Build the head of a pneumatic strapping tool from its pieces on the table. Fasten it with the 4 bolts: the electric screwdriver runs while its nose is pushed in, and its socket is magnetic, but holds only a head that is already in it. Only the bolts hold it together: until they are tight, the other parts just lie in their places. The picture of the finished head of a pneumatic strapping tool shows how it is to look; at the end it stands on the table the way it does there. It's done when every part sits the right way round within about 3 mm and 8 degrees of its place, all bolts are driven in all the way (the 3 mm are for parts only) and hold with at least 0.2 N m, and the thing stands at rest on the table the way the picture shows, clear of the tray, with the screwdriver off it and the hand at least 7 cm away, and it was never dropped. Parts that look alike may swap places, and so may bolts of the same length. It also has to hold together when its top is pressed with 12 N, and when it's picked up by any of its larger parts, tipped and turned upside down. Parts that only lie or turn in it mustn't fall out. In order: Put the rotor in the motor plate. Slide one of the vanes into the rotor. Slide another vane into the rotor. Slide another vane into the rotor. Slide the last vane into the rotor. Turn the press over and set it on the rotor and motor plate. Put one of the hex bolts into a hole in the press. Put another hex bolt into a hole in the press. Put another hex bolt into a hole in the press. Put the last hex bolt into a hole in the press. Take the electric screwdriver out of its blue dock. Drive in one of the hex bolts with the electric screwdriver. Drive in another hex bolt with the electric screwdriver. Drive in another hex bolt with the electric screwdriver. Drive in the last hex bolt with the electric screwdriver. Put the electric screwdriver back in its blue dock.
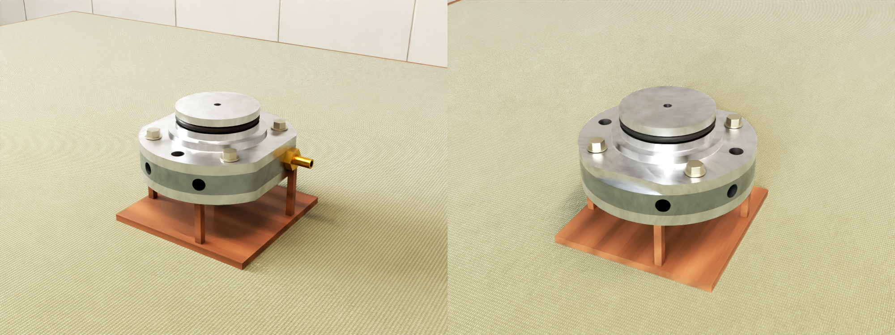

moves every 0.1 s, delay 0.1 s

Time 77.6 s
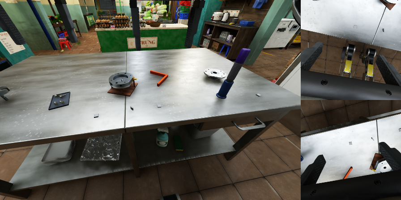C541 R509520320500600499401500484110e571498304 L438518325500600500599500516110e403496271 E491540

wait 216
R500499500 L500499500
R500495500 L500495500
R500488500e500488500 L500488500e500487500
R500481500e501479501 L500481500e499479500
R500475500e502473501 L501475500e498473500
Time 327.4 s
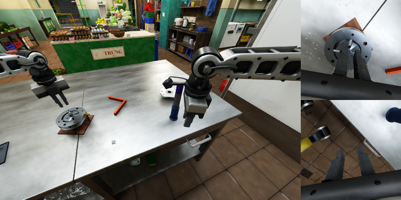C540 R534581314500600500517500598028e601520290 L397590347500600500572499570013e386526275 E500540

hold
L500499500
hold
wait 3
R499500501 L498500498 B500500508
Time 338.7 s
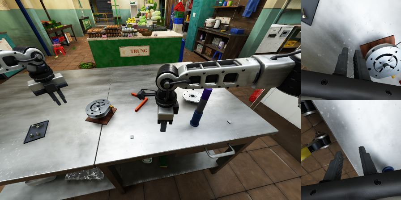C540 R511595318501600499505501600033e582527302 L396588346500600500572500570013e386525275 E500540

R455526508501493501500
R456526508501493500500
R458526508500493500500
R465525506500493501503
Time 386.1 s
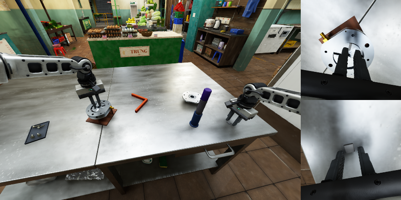C540 R613623347500600499467500594029e614546278 L432599354499600498416498447013e404523292 E500540

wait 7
R500500500500500500495
hold
R500500500500500500495
hold
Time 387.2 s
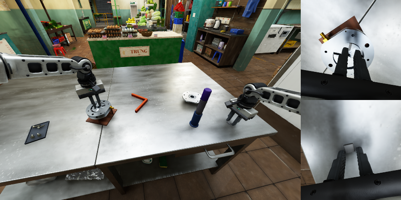C540 R613623347500600499467500594019e614546278 L432599354499600498416498447013e404523292 E500540

R500500500500500500495
hold
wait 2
R500500499500500500495
hold
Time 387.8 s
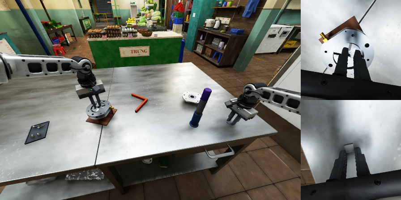C540 R613623347500600500467500594017e614546278 L432599354499600498416498447013e404523292 E500540

hold
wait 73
L501500500500500500504
R500498500 L505499498499502499500
R500494500 L511497495499504497500
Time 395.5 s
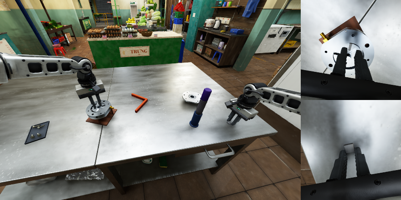C540 R613623346500600499467500594017e614546278 L432599353499600498415498447017e404523292 E500540

R496486497501501501500 L522494491500507493500
R490479493501502502500 L534490488500510489500
R482474488501503505500 L544487484500513486500
R475470485500504507500 L550486482500515484503
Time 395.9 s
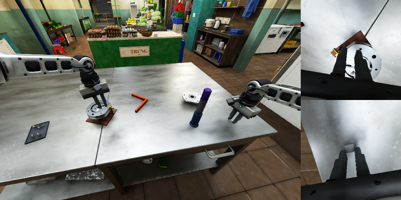C540 R610616344498600501468499595017e617543275 L444596349511599497410509458017e403522291 E500540

R469468480500505509500 L552485480501516483500
R465467477501505510500 L552485480502516483504
R464468475501505510500 L551485480503515483500e500502500
R463469476500505510500 L552485480504515483500
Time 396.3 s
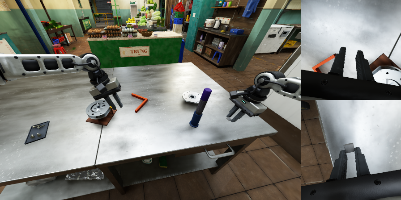C540 R597602336485599503476493597017e623539266 L466589341534594493407532480022e401524291 E500540

R462469477500506510500 L551486481505514482500
R461469477499506510500 L549488482506514482500
R459473479499505511500e504492489 L541492486506512484500
R457478482500505511500 L533497490506510486505
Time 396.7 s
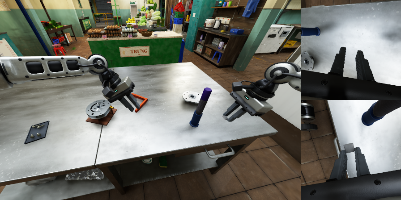C540 R580589325472596505485491598017e627536258 L488584333555583491417556503022e402526292 E500540

R453486485500505510500 L522501494505507489500
R450493489499505510500 L512505496503505493497
R447496491499505511500 L505503498
R447497491499505511500 L501501500500501499500
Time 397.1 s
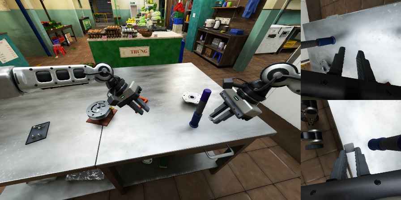C540 R560585319458591507494490599017e627536258 L496585330565575490426566514024e403532293 E500540

R447497491499505510500 L500500500500500499500
R446497491499505510500e491501519
R448499493499505510500 Le499501499
R450501497499504511500e487504524
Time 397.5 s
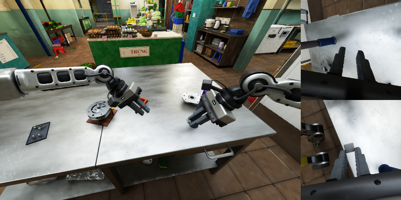C540 R537585315446584509503491600017e624539265 L496586330566575490427567514024e403534293 E500540

R454505507498504511500
R457506517499504510500
R461512523498504510500
R465515527498505510500
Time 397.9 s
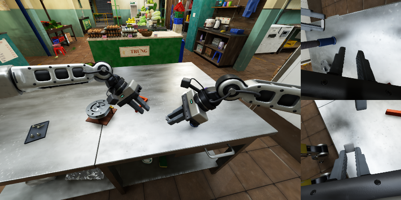C540 R517585319435575510510495599017e617539276 L496584330566575490427566514024e403532293 E500540

R470515525499504509500
R476513519499503508500
R485510512499503506500
R492507506500502504500
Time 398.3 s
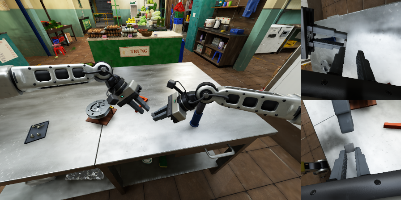C540 R505590328426566512516500599017e608546285 L496584330566575490427566514024e403532293 E500540

R497504502
hold
hold
hold
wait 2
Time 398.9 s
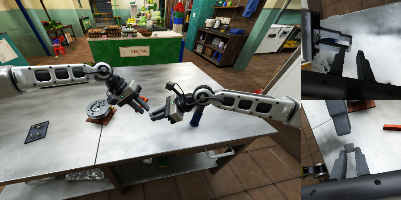C540 R503592329425564513517500599017e606548286 L496584330566575490427567514024e403532293 E500540

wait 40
L500500500500500500503
L502502500499499501500
L505504499498498501491
L508507499497498502500
